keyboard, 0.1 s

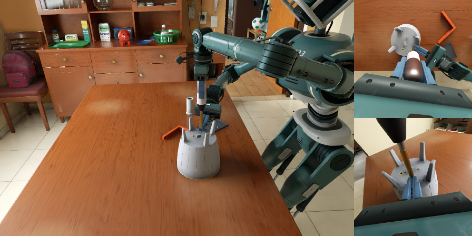R 89 561 937, -34 40 -85, -93 0 37, 1. L 85 400 924, 0 100 0, 19 0 98, 36. Base. Camera 716, -1 48 88, 100 3 0

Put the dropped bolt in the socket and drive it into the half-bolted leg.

R> x1 L> q7 x36
